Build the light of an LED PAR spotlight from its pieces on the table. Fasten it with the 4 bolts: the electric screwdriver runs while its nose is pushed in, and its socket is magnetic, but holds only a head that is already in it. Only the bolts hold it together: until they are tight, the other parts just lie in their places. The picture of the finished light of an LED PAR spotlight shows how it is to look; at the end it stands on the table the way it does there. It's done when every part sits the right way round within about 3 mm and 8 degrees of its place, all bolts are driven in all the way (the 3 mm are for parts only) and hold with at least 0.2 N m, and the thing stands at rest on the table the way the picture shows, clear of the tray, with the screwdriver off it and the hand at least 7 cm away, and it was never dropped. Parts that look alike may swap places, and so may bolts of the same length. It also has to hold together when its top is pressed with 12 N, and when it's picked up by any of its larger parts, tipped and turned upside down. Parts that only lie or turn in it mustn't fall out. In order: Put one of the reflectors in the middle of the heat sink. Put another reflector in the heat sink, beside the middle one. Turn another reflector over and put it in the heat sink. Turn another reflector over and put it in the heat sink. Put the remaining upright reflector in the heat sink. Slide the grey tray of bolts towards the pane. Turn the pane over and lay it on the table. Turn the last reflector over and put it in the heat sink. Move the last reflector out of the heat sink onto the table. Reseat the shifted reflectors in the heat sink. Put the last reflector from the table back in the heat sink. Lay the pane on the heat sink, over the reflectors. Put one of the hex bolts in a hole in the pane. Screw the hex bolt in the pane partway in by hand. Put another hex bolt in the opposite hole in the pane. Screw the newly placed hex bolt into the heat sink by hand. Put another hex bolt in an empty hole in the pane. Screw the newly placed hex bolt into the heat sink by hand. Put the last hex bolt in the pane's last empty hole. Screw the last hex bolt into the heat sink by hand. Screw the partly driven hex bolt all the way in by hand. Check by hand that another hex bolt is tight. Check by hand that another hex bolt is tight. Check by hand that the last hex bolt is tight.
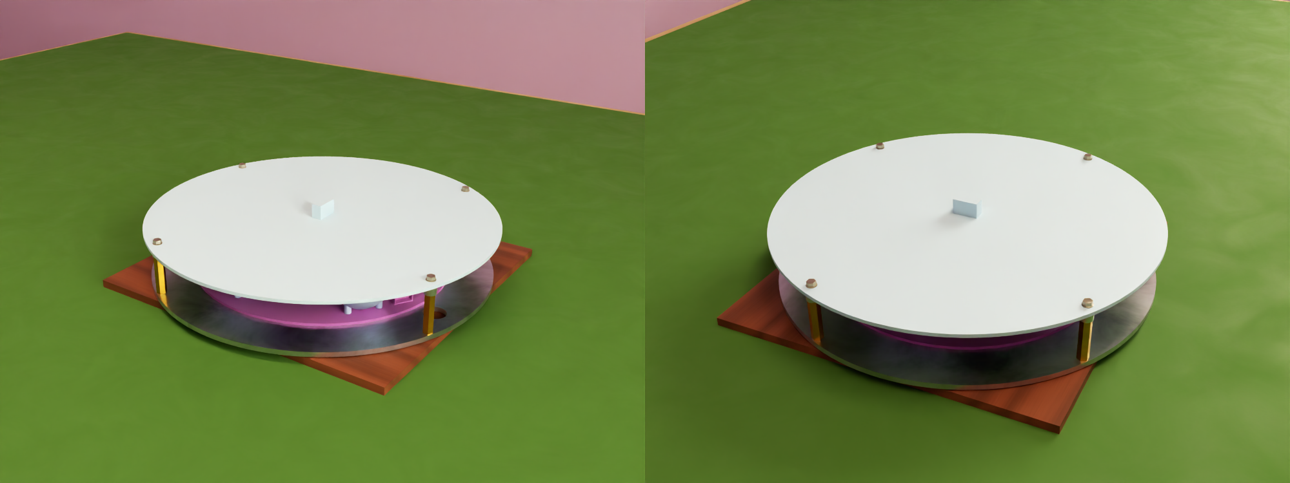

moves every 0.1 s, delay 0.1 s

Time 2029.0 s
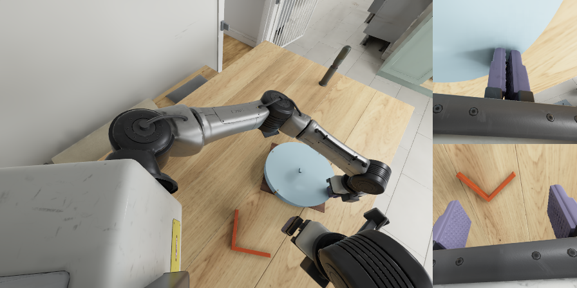C560 R550605246513598512570500428094e568577164 L609658287500600501595500469004e543597334

L500500500500556500500e502492501
L500500500500556500500
L500500500500556500500
L500500500500557500500
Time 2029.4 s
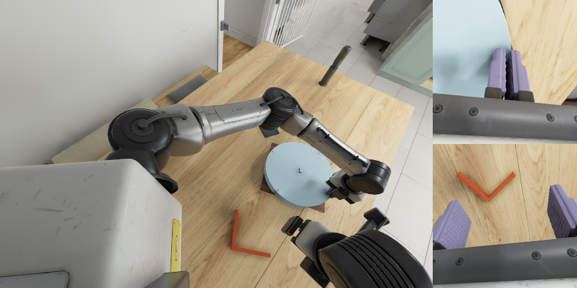C560 R550605246513598512570500428094e568577164 L609658287501600500544500410004e544595334

L500500500500557500500e502494500
L500500500500556500500
L500500500500556500500
L500500500500556500500
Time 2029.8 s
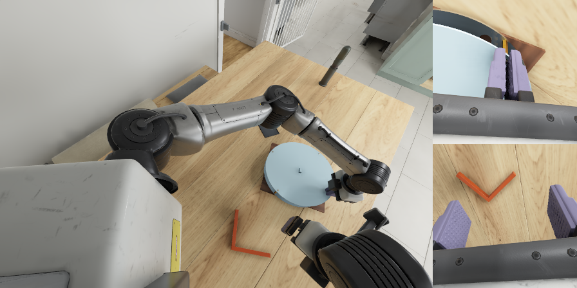C560 R550605246513598512570500428094e568577164 L609658286501600499465500406004e544594335

L500500500500556500500e502494500
L500500500500556500500
L500500500500556500500
L500500500500557500500
